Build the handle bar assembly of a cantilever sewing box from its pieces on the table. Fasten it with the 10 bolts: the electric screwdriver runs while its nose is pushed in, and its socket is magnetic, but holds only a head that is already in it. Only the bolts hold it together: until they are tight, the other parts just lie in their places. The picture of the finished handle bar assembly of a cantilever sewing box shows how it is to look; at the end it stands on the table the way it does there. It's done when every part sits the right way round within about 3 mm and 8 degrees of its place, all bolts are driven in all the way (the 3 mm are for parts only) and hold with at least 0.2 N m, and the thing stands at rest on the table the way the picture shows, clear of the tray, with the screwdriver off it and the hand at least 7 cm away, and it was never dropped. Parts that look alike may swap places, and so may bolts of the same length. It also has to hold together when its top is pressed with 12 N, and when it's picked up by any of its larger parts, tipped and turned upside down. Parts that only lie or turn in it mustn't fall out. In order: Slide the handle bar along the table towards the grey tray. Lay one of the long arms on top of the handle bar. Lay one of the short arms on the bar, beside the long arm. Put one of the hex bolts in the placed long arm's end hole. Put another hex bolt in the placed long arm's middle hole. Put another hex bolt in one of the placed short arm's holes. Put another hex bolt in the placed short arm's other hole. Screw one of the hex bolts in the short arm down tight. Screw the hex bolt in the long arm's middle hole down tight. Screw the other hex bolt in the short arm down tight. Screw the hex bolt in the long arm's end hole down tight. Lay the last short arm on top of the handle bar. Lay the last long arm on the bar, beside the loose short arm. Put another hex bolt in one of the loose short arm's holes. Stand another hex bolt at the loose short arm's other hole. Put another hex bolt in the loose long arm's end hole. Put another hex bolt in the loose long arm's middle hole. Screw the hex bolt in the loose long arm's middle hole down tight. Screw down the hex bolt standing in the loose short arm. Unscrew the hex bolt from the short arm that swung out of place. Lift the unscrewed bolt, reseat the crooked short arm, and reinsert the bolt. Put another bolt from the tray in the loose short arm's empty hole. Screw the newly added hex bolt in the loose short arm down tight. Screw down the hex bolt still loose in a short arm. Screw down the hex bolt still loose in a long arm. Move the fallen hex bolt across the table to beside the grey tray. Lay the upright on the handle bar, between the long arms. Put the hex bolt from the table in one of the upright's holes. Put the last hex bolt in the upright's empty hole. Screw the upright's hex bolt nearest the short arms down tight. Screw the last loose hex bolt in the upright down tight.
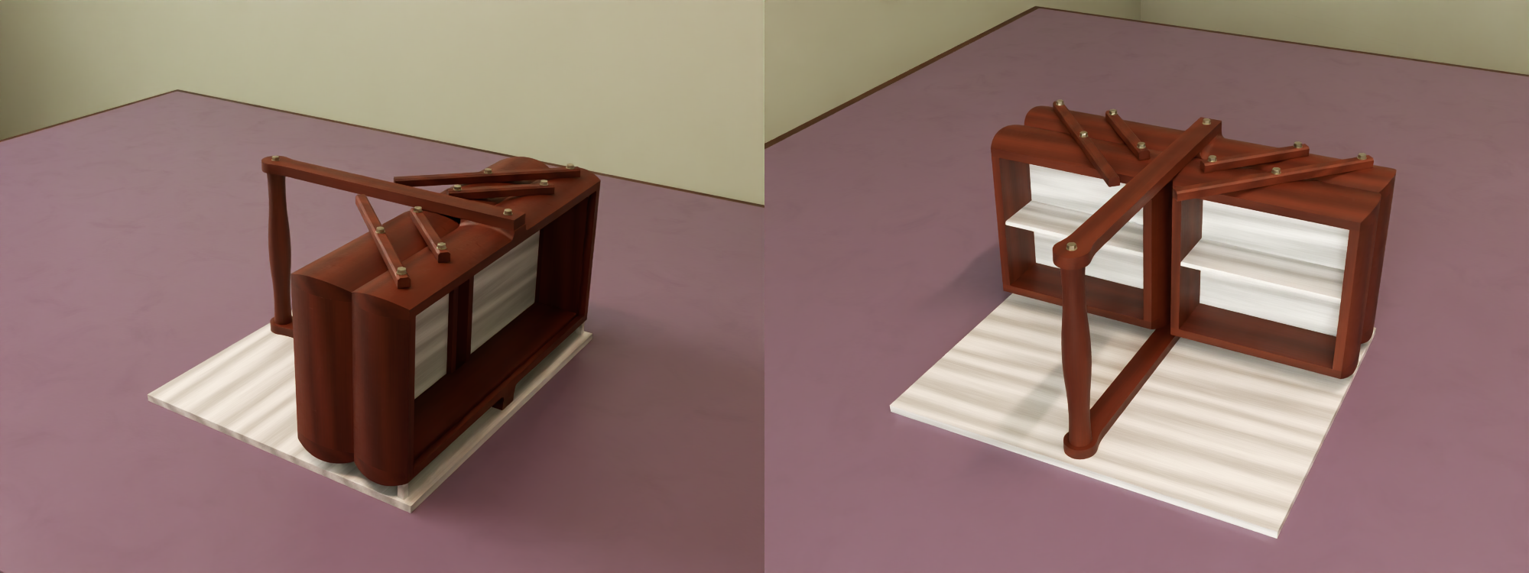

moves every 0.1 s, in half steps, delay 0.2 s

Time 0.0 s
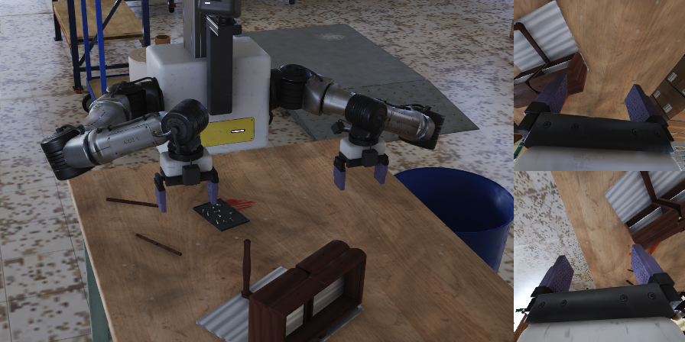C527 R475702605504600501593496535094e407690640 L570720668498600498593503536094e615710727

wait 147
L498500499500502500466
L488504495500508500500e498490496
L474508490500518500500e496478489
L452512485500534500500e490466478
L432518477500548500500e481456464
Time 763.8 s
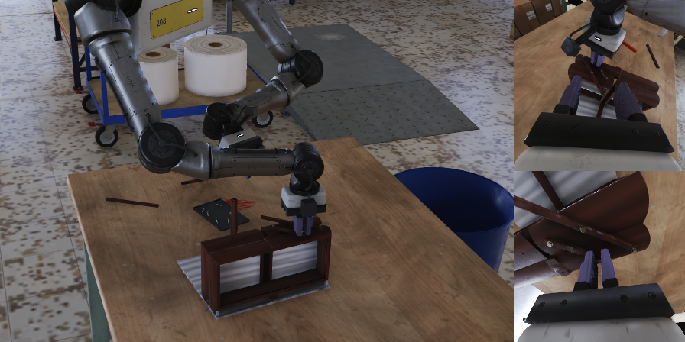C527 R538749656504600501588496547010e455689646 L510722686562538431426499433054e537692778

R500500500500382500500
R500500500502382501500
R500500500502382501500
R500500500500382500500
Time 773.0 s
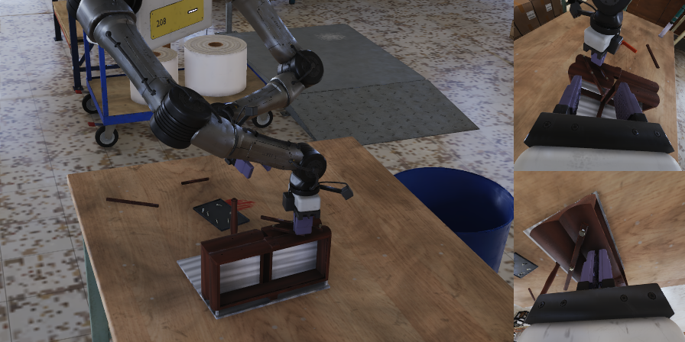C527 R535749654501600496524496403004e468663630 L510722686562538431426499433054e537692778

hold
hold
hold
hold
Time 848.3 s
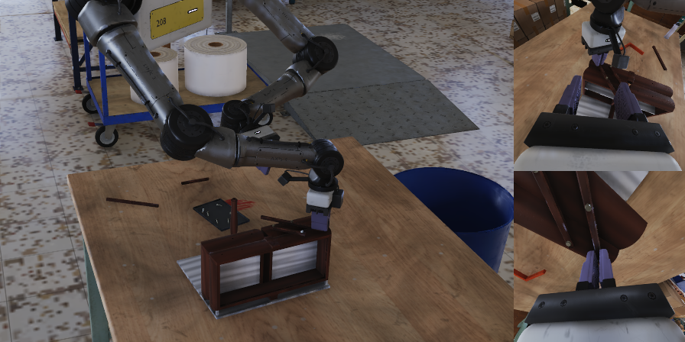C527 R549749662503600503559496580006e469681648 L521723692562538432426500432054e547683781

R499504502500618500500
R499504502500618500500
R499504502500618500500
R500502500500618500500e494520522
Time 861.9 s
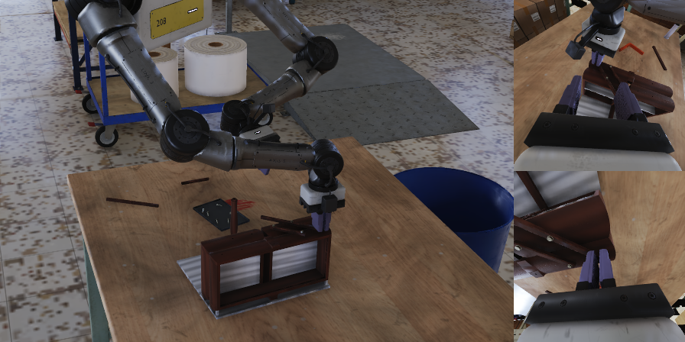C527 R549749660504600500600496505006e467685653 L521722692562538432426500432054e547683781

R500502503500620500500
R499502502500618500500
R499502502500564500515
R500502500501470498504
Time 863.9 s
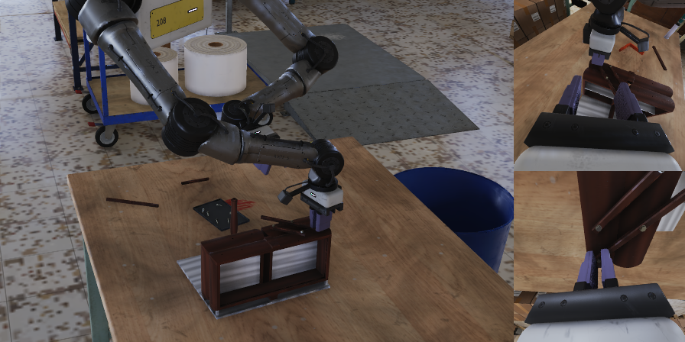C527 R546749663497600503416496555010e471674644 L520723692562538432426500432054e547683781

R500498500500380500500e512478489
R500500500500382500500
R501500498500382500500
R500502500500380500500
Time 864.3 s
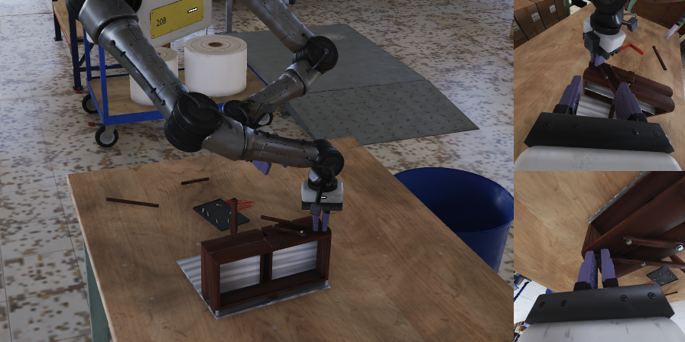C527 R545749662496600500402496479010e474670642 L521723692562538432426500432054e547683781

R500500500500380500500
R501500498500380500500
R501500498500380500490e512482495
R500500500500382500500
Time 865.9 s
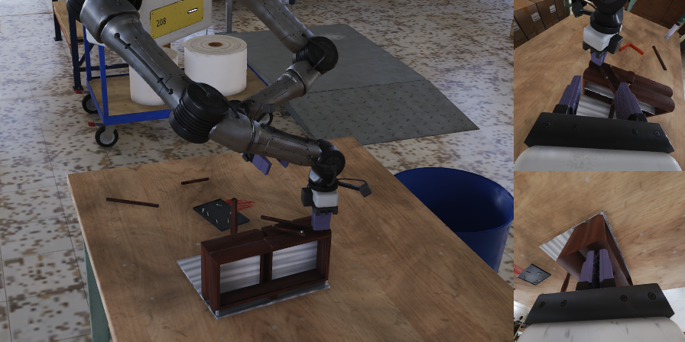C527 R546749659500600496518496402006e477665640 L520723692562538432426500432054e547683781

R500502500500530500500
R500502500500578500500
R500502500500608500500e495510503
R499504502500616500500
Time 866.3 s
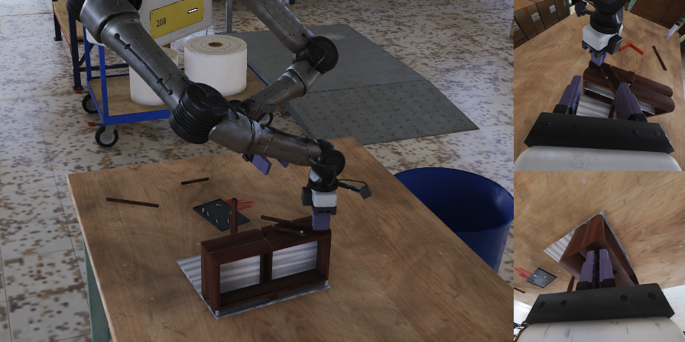C527 R546749660499600496492496400006e476666640 L521723692562538432426500432054e547683781

R499504502500618500500
R500504500500616500500
R500502500500618500500
R500502500500618500500e493512505
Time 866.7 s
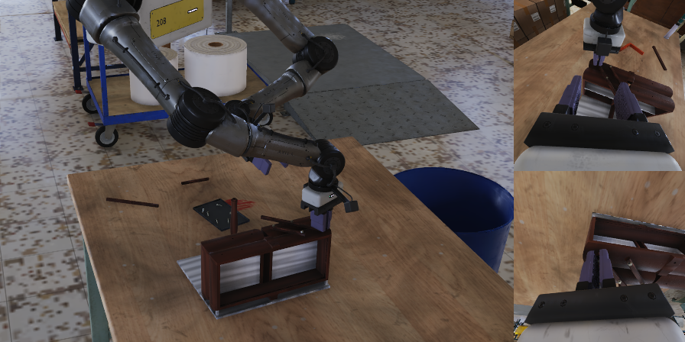C527 R545749661496600498419496442006e474669641 L521723692562538432426500432054e547683781

R502502501500616500500
R502502501500616500500
R500502500500616500500
R500502500498616499500
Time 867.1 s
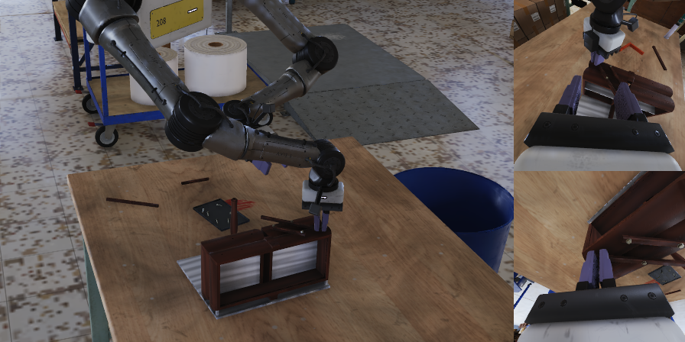C527 R546749663496600502407496536006e473672643 L520723692562538432426500432054e547683781

R500502500498618499500e492516509
R500502500500618500500
R500502500500616500500
R499502502500616500500
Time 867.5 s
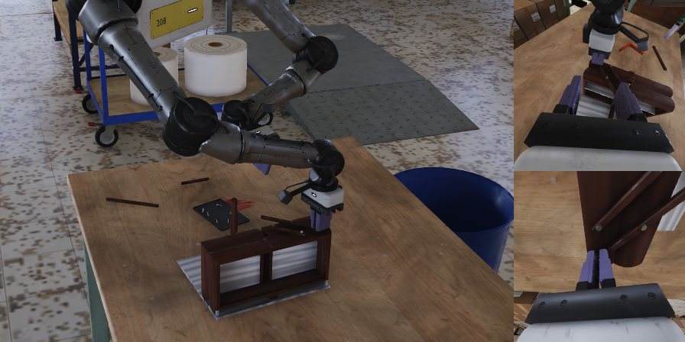C527 R547749663499600504459496591006e471676645 L521722692562538432426500432054e547683781

R499502502500616500500
R500502500500616500500e492518512
R500502500500616500500
R499502502500616500500
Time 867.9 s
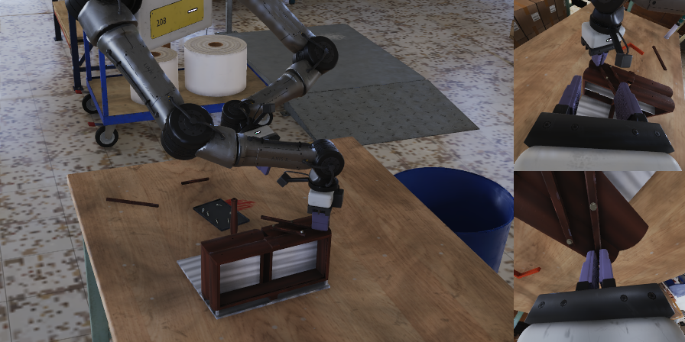C527 R549749662503600503553496585006e469680648 L520723692562538432426500432054e547683781

R499502502500616500500
R499502502500616500500e493516520
R499502502500616500500
R499502502500616500500
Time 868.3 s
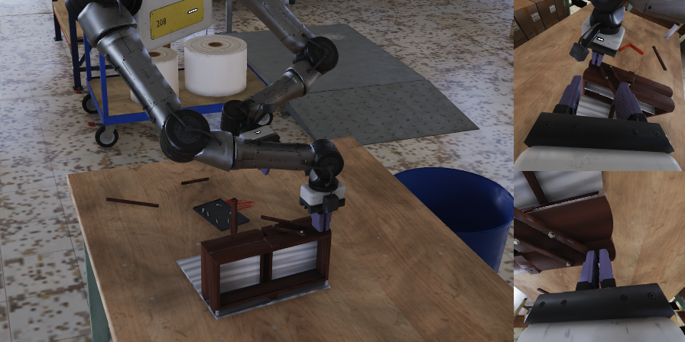C527 R549749661504600501597496525006e467685652 L521722692562538432426500432054e547683781

R497502500500618500500
R497502500500616500500
R499502502500616500500e496516526
R499502502500616500514
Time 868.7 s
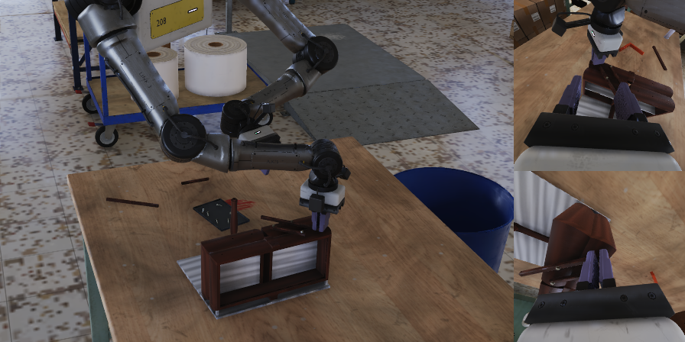C527 R548749660503600497581496441006e466689658 L521723692562538432426500432054e547683781

R499502502500556500504
R499500502500462500500
R497500500500402500500
R497500500500384503500e505480467
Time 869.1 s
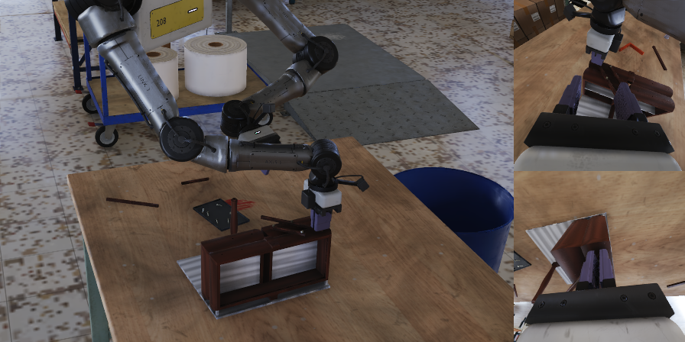C527 R547749659503600496556495418006e466690660 L521722692562538432426500432054e547683781

R500500500499382502500
R500500500500384500500
R502500501503384500500
R501498498502384501500e510474474
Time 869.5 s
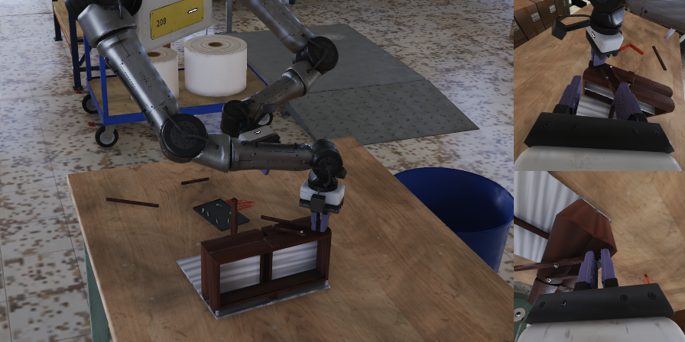C527 R548749661504600499599496490010e467687654 L521722692562538432426500432054e547683781

R500498497500384500500
R501500498500384500500
R502500501500384500500
R502500501500384500500
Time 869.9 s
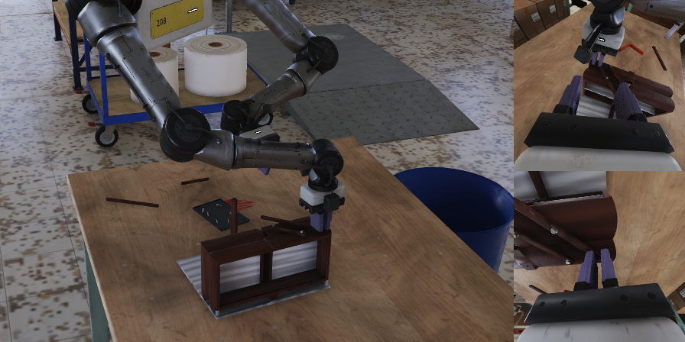C527 R549749662503600503563496577010e468682649 L520723692562538432426500432054e547683781

R500500500500384500500e509478481
R498500499500384500500
R500500500500384500500
R500500500500384500500
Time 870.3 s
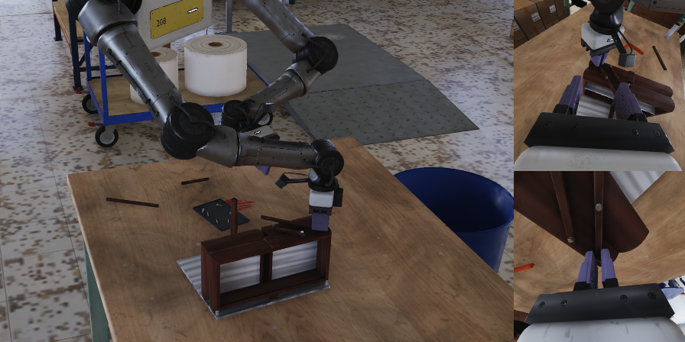C527 R548749663501600504492496600010e470678645 L520723692562538432426500432054e547683781

R500500500500384500500
R500500500500384500500e512478489
R500500500500384500500
R500500500499384502500
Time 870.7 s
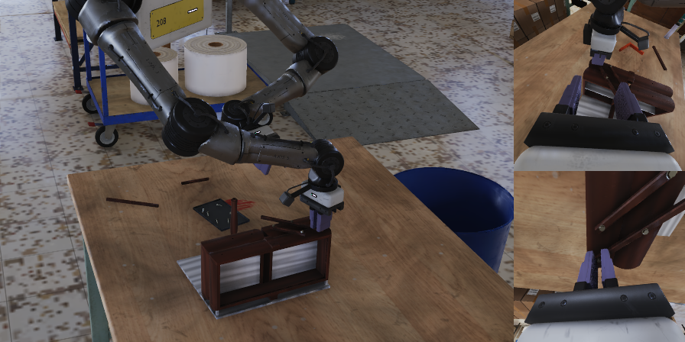C527 R546749663498600503419496558010e472674643 L520722692562538432426500432054e547683781

R500500500500384500500
R500500500500384500500
R498500499500384500500
R500500500500384500500e511480494
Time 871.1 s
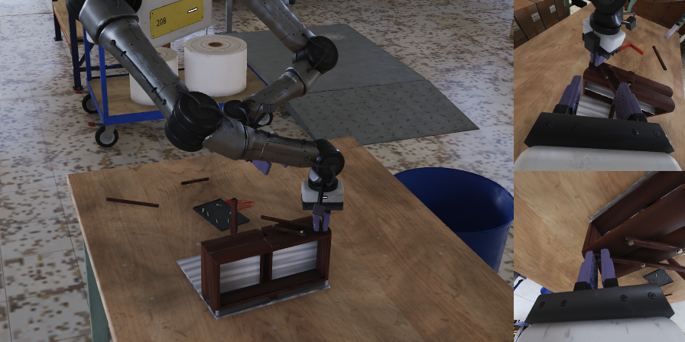C527 R545749662496600500403497475010e474670642 L521723692562538432426500432054e547683781

R500500500500384500500
R500500500500384500490
R500500500500384500500
R500500500500384500500
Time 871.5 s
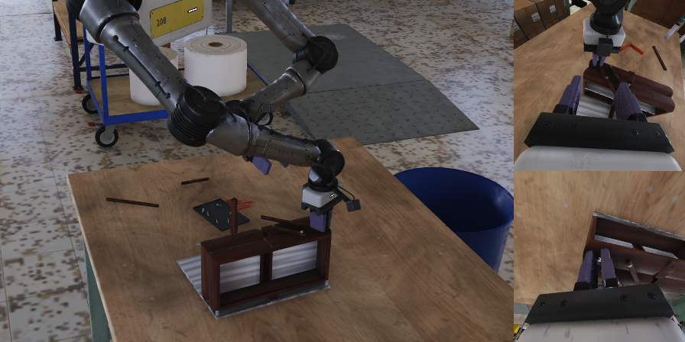C527 R545749660498600497467496406010e476667641 L521723692562538432426500432054e547683781

R498500499500414500500
R499500502500460500500
hold
hold
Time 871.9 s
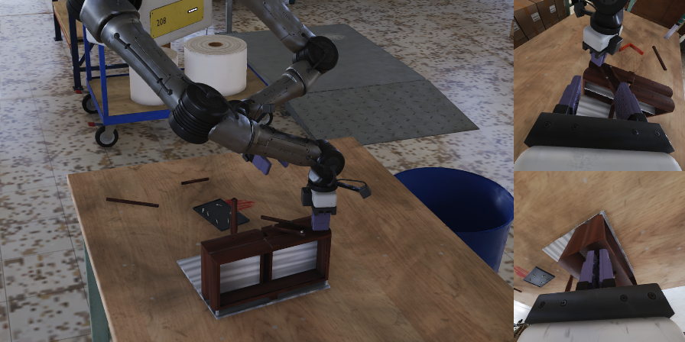C527 R546749660501600496517496401006e476665640 L521723692562538432426500432054e547683781

hold
hold
hold
hold
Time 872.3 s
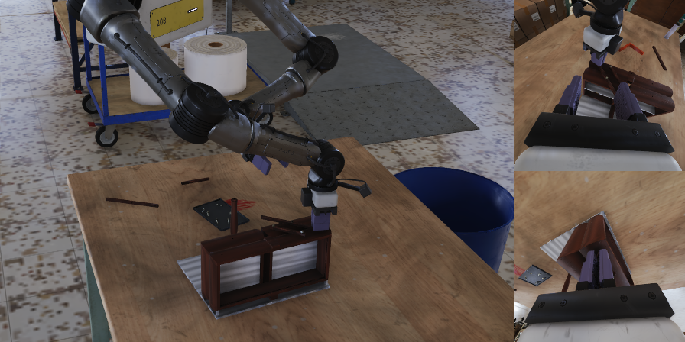C527 R546749660501600496517496402006e476665640 L521722692562538432426500432054e547683781

hold
hold
hold
R499500502500506500500
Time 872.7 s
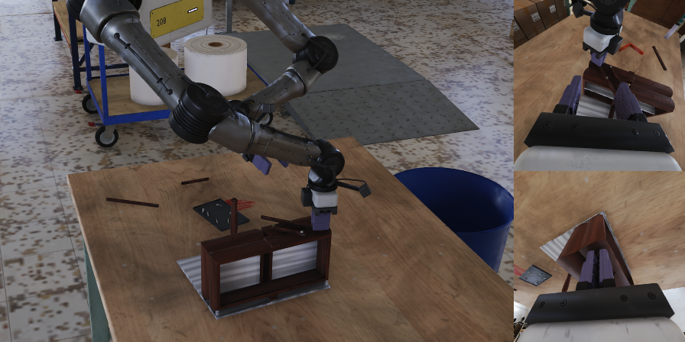C527 R546749660501600496517496402006e476665640 L521722692562538432426500432054e547683781

R499502502500544500500e502500501
R499502502502590501500
R499502502502614501500
R499502502500620500500
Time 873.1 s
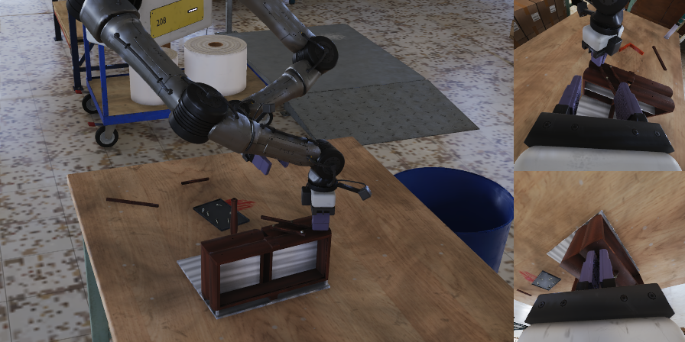C527 R545749660498600497473496404006e476666640 L521722692562538432426500432054e547683781

R499502502500620500500
R500502500500620500500e495512503
R500502500500620500500
R500502500500620500500
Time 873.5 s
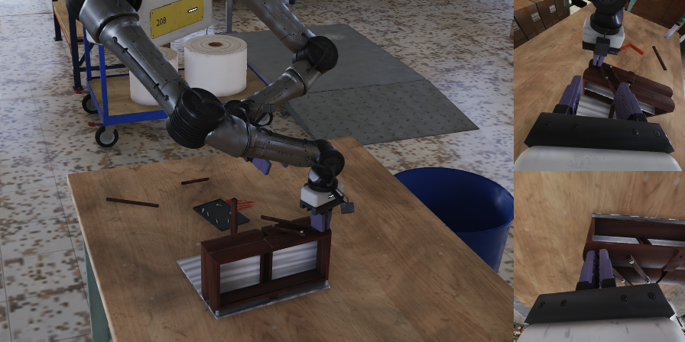C527 R545749662496600499408496462006e474669641 L520723692562538432426500432054e547683781

R500502500500618500500
R500502500500618500500
R500502500500620500500e493514508
R500502500500620500500
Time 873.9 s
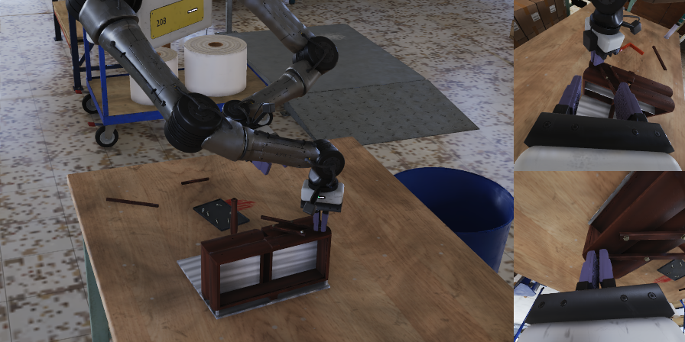C527 R546749663497600503412496548006e472673643 L521723692562538432426500432054e547683781

R500502500500618500500
R500502500500620500500
R499502502500620500500
R499502502501620498500e491518511
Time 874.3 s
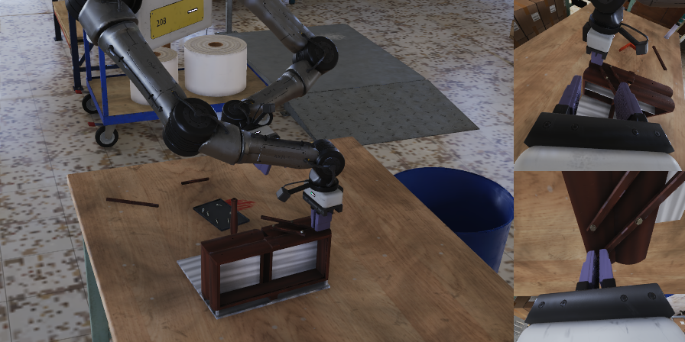C527 R548749663500600504484496599006e471677645 L521723692562538432426500432054e547683781

R499502502501618498500
R499502502500618500500
R499502502500620500500
R499502502500620500500
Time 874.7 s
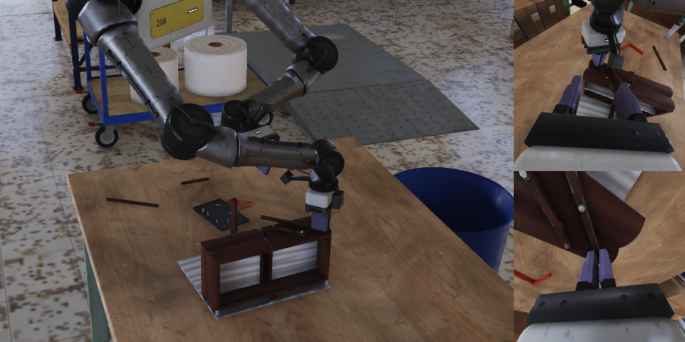C527 R549749662503600502566496575006e469681648 L521723692562538432426500432054e547683781

R499502502500620500500e493518517
R499502502501620498500
R499502502501618498500
R499502502500618500500
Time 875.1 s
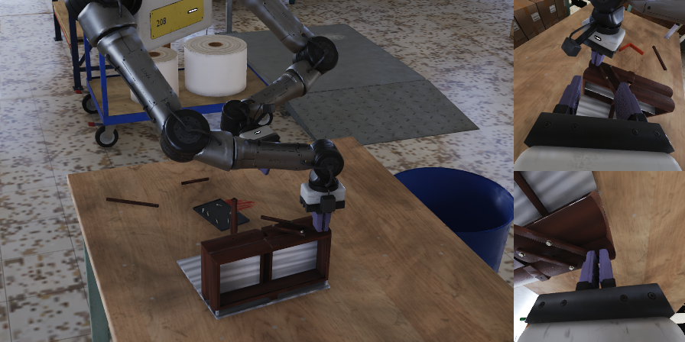C527 R549749660504600500600496505006e467685652 L521723692562538432426500432054e547683781

R499502502500618500500e496516526
R499500502500608500515
R499500502500530500504
R499498502500438500500
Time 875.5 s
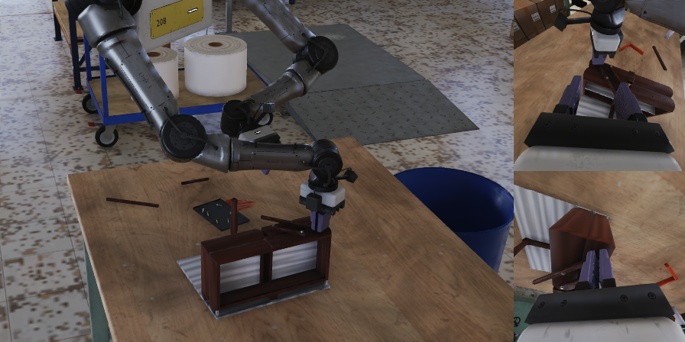C527 R547749659502600497567496426006e466689658 L521722692562538432426500432054e547683781

R499498502500390500500
R499500502500380500500e507478468
R500500500500378500500
R500500497502378501500
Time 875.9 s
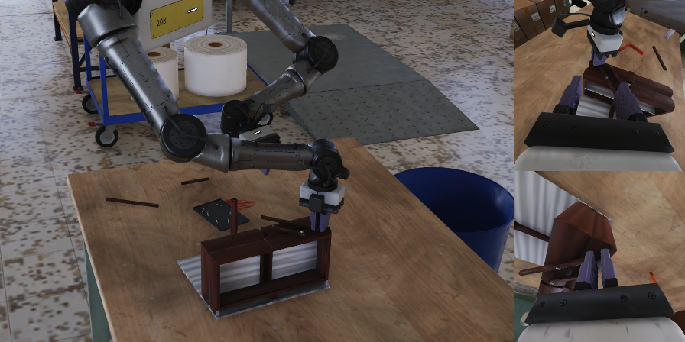C527 R548749660504600498598495483010e467686654 L520723692562538432426500432054e547683781

R501500498502380501500
R501500498500382500500
R501500498500382500500e510476477
R500500500500380500500
